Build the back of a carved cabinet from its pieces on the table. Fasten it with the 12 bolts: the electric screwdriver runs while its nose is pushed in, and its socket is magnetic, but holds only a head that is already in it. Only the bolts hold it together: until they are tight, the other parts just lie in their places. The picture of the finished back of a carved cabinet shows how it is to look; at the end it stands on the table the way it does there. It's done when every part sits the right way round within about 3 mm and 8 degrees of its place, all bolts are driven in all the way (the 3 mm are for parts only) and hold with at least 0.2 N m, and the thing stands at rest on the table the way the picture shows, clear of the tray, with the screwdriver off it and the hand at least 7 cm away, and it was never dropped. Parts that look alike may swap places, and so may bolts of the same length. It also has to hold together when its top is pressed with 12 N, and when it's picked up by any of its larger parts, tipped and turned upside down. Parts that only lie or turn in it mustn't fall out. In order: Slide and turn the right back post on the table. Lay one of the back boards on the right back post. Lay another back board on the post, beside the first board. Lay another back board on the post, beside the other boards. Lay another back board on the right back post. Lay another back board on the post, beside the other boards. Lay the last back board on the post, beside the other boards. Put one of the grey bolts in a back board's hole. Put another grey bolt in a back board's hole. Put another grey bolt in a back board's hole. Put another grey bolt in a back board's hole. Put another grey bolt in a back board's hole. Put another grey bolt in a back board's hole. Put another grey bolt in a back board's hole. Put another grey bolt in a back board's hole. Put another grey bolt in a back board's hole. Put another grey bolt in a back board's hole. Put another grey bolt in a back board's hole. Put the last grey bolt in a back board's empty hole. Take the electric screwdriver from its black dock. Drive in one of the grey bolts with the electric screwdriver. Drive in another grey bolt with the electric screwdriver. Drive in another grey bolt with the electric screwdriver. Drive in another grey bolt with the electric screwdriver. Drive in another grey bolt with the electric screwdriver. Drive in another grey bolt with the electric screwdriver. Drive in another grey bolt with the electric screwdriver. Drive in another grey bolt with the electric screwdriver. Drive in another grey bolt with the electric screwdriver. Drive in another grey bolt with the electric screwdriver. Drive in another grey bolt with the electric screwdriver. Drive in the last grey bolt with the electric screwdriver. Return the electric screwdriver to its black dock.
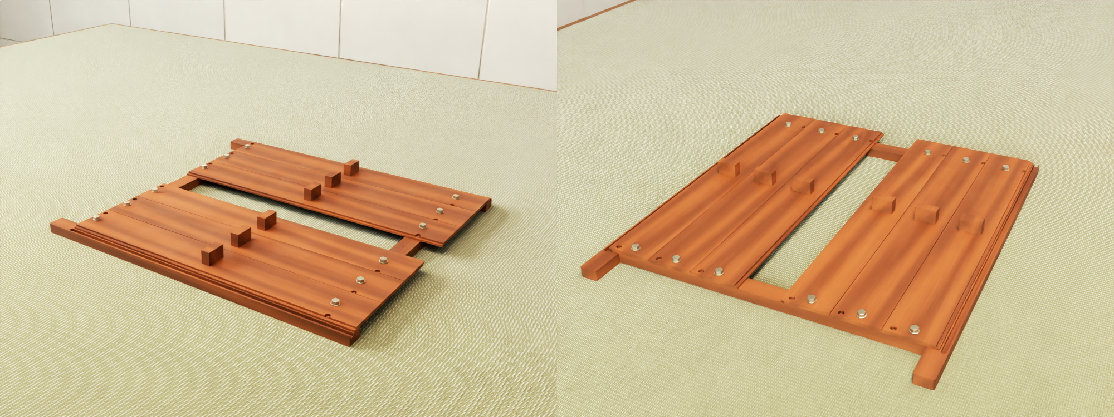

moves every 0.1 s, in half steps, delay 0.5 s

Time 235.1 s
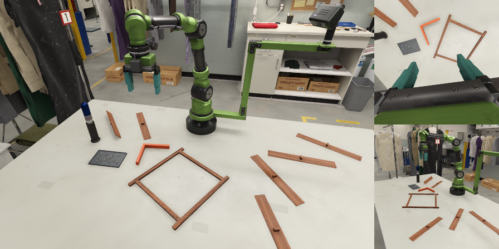C534 R457585428499600500597500475094e506543486

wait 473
R500502500500502500500
R503516497500510500500
R509534492500522500460
R513562487500530500500
R515586482500536500460
R515602482500536500460
R514610484500534500465
R511614487500528500500
R510614491500524500500
R508614494497520501500
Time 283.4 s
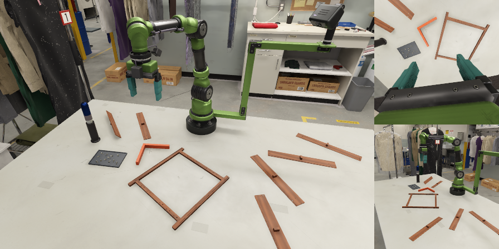C534 R459592426499600500592500462085e507543487

R508614496497516501500
R505610498500512500500
R501608498500508500500
R498596499500506500500
R498582499
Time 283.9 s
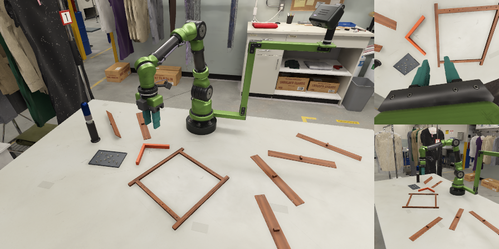C534 R462622422500600500578500438036e505543483

R498562499
R500542500
R500522500
hold
hold
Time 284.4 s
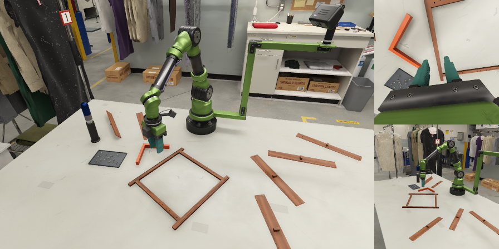C534 R463651421500600500571500430036e499547472

hold
hold
hold
hold
hold
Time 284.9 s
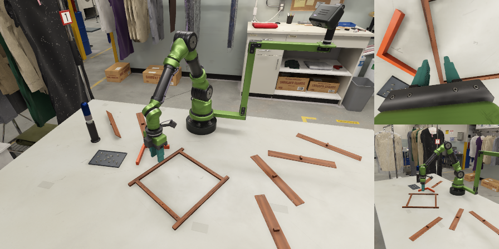C534 R463661421500600500571500429036e496550467

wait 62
R502512501
R504528501
R504538501498500499500
R500536500497500501500
R497532501
R499528502
R500522500
R500514500
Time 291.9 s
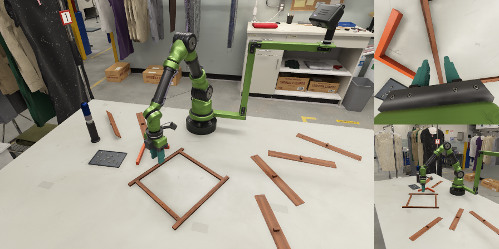C534 R463665421500600500571500430036e495551466

R500508500
hold
hold
R500500500500500500464
hold
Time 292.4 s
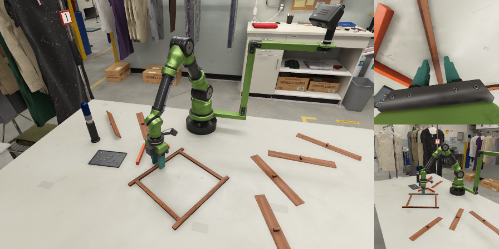C534 R463672421499600499571500430036e492554462

hold
hold
hold
hold
hold
hold
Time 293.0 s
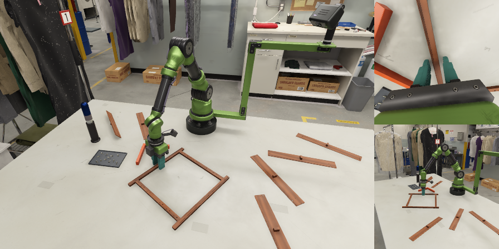C534 R463673421499600499571500430025e492554462

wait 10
R499500491500494500500
R495498477500484500500
R493498464500474500500
R493498453500466500500
R495498447498464499500
R498500444498464499500
R500500445500466500500
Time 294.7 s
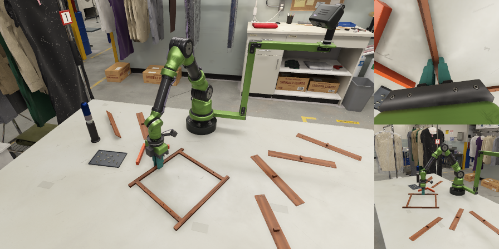C534 R463673420499600499573500432014e491555461

R504498446500466500500
R504498453498470499500
R505500461498476499500
R502500475500486500500
hold
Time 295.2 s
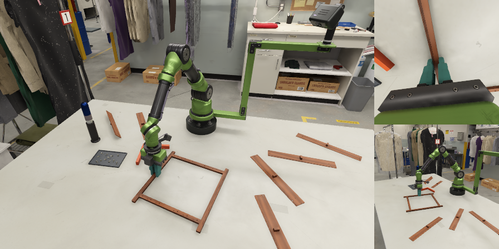C534 R462672407499600499591500457014e488559456

hold
R500498500498500499500
hold
hold
hold
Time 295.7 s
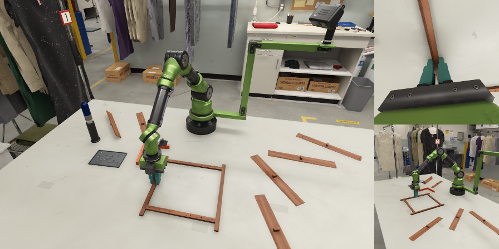C534 R463672397499600500597501478014e487564451

R500500500501500498500
hold
hold
R500500500500500500516
hold
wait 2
